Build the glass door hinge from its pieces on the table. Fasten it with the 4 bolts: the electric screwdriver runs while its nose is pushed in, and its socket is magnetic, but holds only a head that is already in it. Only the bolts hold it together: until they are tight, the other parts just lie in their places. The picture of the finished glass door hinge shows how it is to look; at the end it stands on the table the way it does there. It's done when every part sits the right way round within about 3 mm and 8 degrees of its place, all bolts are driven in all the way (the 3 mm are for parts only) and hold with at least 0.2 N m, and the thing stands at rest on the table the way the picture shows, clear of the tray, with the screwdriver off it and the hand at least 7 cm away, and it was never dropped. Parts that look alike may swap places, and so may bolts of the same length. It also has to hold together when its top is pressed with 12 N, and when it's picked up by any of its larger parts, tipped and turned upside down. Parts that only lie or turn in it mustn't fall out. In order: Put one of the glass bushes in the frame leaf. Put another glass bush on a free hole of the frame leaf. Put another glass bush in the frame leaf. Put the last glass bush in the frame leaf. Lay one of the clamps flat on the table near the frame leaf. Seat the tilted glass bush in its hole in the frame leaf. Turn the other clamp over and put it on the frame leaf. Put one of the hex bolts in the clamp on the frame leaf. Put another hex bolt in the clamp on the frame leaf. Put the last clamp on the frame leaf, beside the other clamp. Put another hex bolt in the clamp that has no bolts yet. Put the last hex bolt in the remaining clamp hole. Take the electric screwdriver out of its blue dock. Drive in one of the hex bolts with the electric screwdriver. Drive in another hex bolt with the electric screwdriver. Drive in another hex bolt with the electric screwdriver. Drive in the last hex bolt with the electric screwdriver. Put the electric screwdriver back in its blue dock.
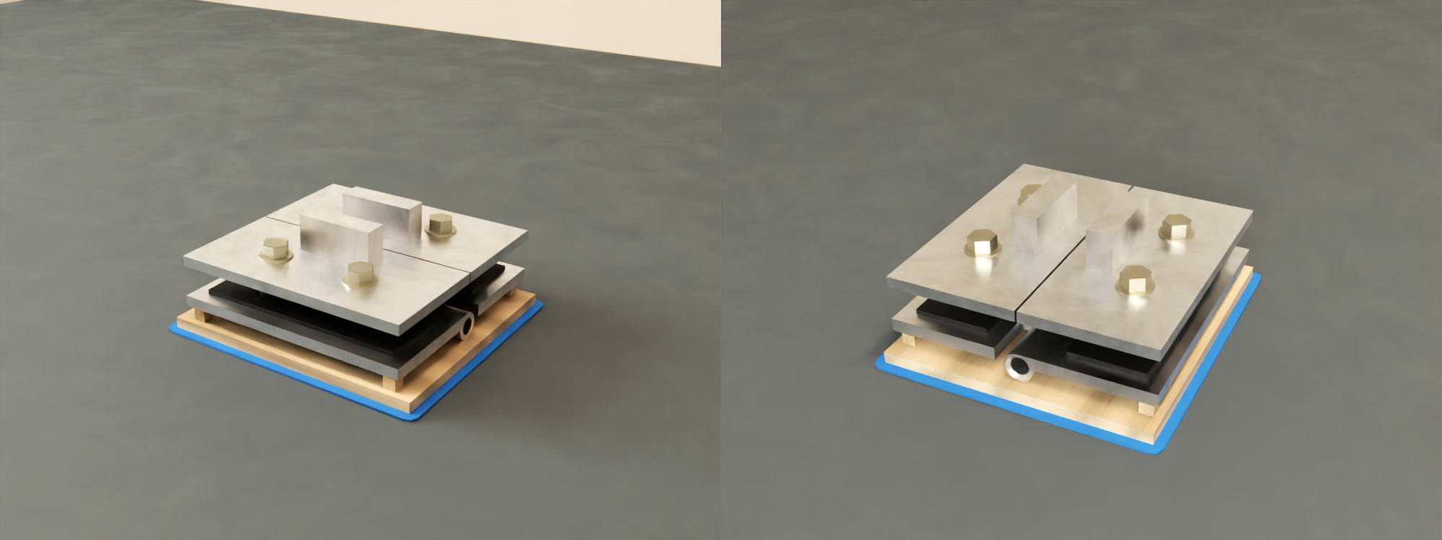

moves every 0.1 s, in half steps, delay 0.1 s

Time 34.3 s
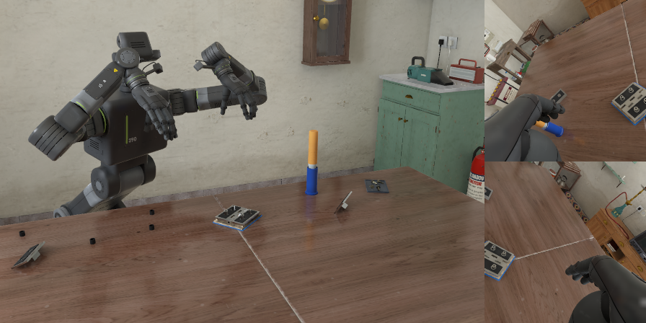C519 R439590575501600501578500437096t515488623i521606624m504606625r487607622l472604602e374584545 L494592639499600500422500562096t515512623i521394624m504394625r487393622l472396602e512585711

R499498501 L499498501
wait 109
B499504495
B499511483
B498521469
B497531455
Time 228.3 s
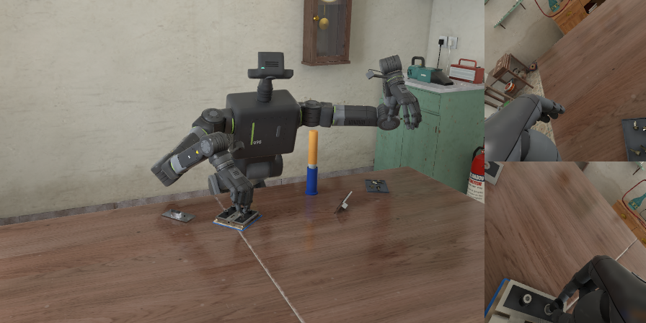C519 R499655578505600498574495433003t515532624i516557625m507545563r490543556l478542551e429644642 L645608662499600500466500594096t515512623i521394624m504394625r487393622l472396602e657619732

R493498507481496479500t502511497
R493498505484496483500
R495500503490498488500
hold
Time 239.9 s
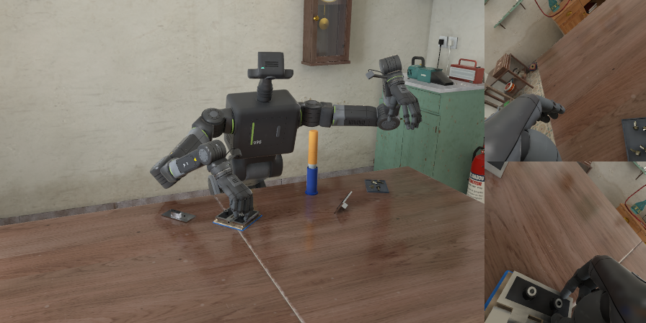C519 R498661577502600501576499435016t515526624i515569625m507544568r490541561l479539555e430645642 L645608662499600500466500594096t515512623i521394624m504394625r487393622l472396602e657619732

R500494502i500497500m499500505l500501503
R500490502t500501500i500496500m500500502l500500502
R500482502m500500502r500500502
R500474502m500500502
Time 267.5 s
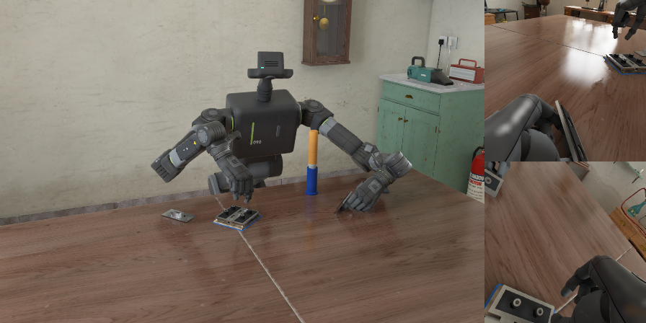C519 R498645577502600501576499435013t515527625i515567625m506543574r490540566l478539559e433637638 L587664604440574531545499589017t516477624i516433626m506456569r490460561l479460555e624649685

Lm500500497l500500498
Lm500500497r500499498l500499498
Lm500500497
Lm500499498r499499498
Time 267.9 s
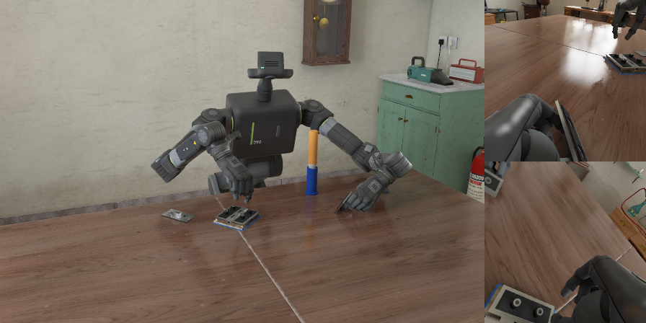C519 R498645577502600501576499435013t515527625i515567625m506543574r490540566l478539559e433637638 L587664604440574531545500589017t516477624i516433626m506456564r491459558l479460552e624649685

Lm500499498r499499499l500499499
hold
Lr500498499l500499499
hold
hold
hold
Lt502477493
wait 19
L500496502
L499492504
L499488504
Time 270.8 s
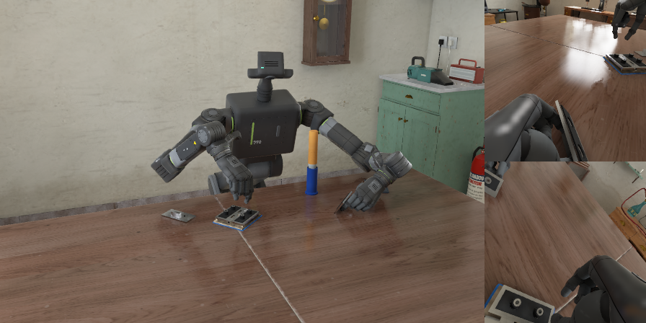C519 R498645577502600501576499435013t515527625i515567625m506543574r490540566l478539559e433638638 L587664604440574531545500589017t516476624i516433626m506455562r490457556l478458551e624649685

L502482502
L500476500498502498500
L496470497497504493500e502474488
L493468495494508489500
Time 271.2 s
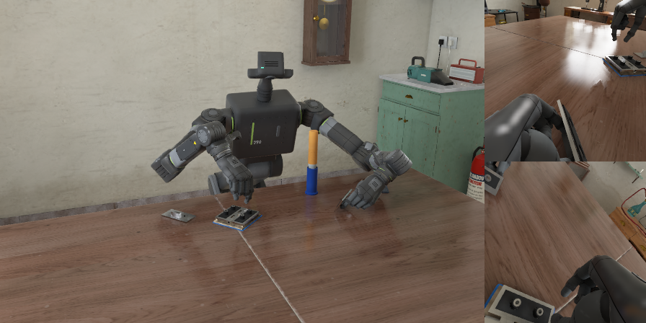C519 R499645577502600501576499435013t515527625i515567625m506543574r490540566l478539559e433637638 L587662604441575530545500589017t515476624i516433626m506455562r490457556l478458551e624648685

L491466491491510482500t503478494
L488470488487514478500
L486474486484516475500
L484476485482518475500
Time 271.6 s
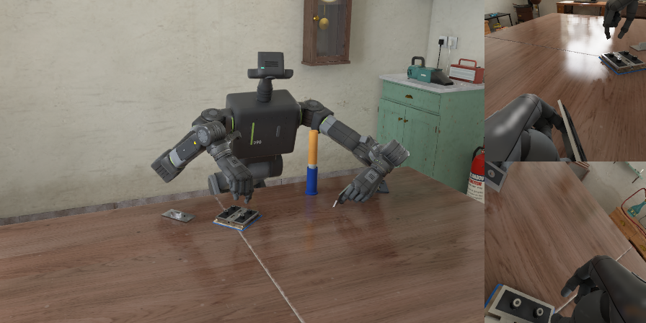C519 R498645577502600501576499435013t515527625i515567625m506543574r490540566l478539559e433638638 L585656601454584529553499585017t516476624i516433626m506455562r490457556l478458551e623639680

L484478487482518475500
L484482487480516475500
L484484487480518475500
L484486487479518477500
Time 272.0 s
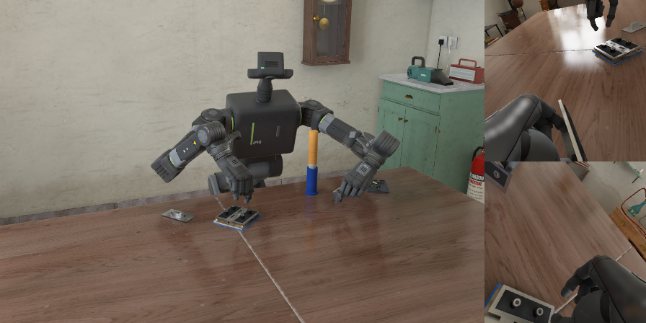C519 R498645577502600501576499435013t515527625i515567625m506543574r490540566l478539559e433638638 L582653598474594521563500578017t516477624i516433626m506455562r490457556l478458551e620635676

L484490485477518476500
L482492483477520478500
L484494483477520478500
L486494486477520480500
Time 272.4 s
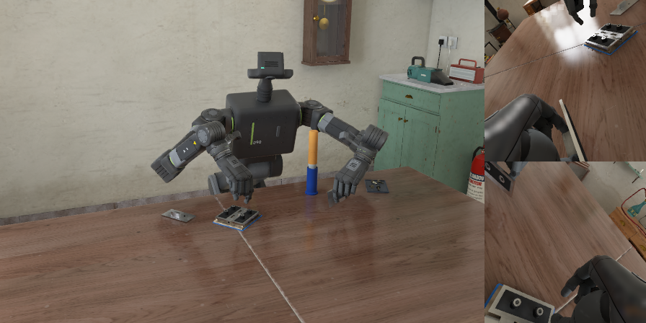C519 R498645577502600501576499435013t515527625i515567625m506543574r490540566l478539559e433638638 L580652594490599510572500569017t516477624i516433626m506455562r490457556l478458551e618633674

L484494487474520482500
L486494488474520482500
L486496488474520482500
L486496488474520484500
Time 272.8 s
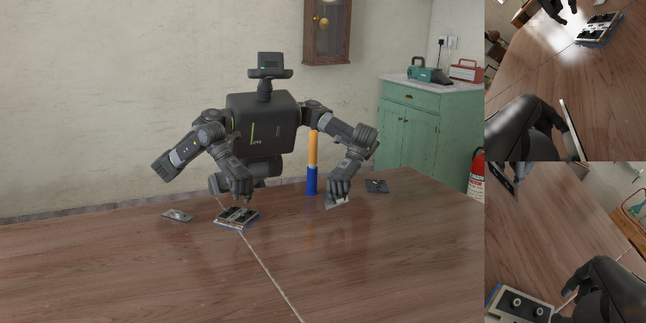C519 R498645577502600501576499435013t515527625i515567625m506543574r490540566l478539559e433638638 L577652590505600493581500558017t517477624i516433626m506455562r490457556l478458551e617632673

L486496486474520486500
L488494486472520486500t502477493
L486496486472520488500
L486498486472520488500
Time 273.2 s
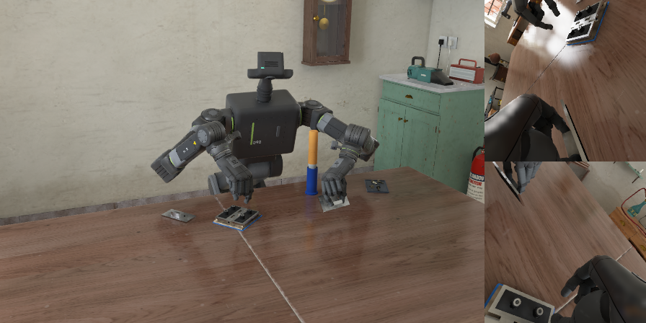C519 R498645577502600501576499435013t515527625i515567625m506543574r490540566l478539559e433638638 L575652586514595473589500546017t517477624i516433626m506455562r490457556l478458551e617634674

L486498486471522490500
L488498486471522490500
L488500486471520492500e503514507
L488504486471520492500
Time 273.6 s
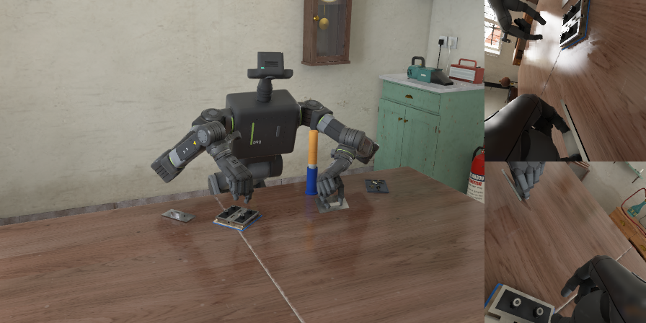C519 R498645577502600501576499435013t515527625i515567625m506543574r490540566l478539559e433638638 L572652582516587452595501532017t517476624i516433626m506455562r490457556l478458551e617637675

L488504486471522493500
L490508484472524496500
L491508482472524496500
L491508482472522498500
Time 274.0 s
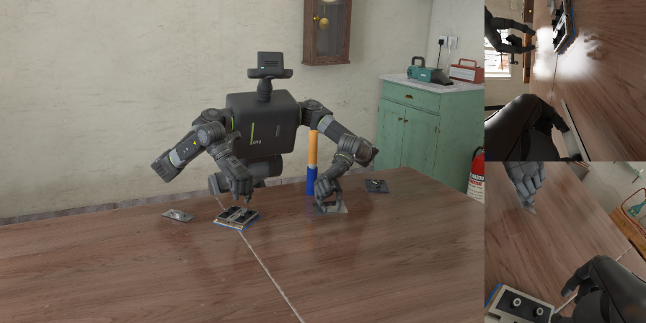C519 R498645577502600501576499435013t515527625i515567625m506543574r490540566l478539559e433638638 L569653577511574434599501517017t518476624i516433626m506455562r490457556l478458551e617641676

L490508484476520498500
L494506489482516499500
L497502493486510500500t500477494
L500500498492506501500
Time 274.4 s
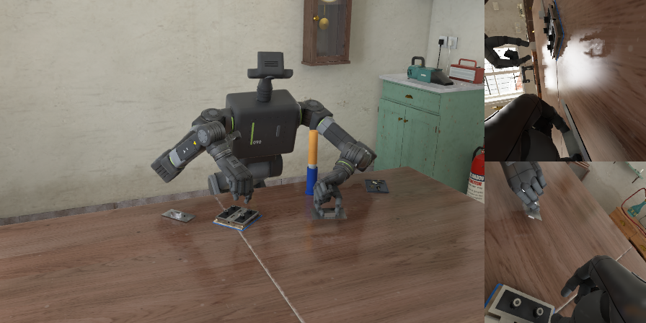C519 R498645577502600501576499435013t515527625i515567625m506543574r490540566l478539559e433638638 L567655573502562422600501502017t518476624i516433626m506455562r490457556l478458551e616646677

hold
hold
Lt500477493
hold
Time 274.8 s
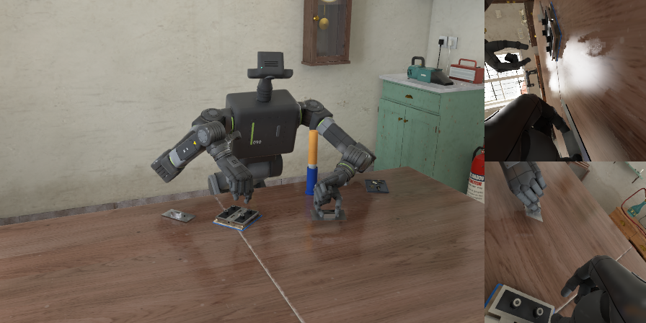C519 R498645577502600501576499435013t515527625i515567625m506543574r490540566l478539559e433638638 L567656572499559419600501500017t517477625i516433626m506455562r490457556l478458551e616647678

hold
hold
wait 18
Lt499477493
hold
